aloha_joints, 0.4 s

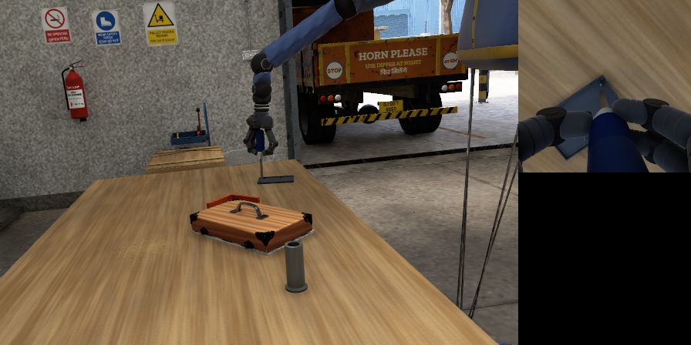R joints 83 49 -114 80 -55 -2 155, 832 -478 877, 9 2 -100, 83 -56 7, 17, tips 0 -21 157, 15 16 159, -15 22 159. Torso joints 906. Base. Camera 542 1304 1222, 16 -96 -23, -99 -15 -8
[1.452, 0.864, -1.992, 1.388, -0.962, -0.026, 2.707, 0.11, 0.000, -0.021, 0.157, 0.015, 0.016, 0.159, -0.015, 0.022, 0.159, 0.906, 0.000, 0.000, 0.000]

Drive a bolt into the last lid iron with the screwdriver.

[1.370, 1.061, -1.950, 1.459, -0.636, 0.118, 2.505, 0.02, 0.000, -0.008, 0.151, 0.015, 0.009, 0.155, -0.015, 0.004, 0.149, 0.905, 0.000, 0.000, 0.000]
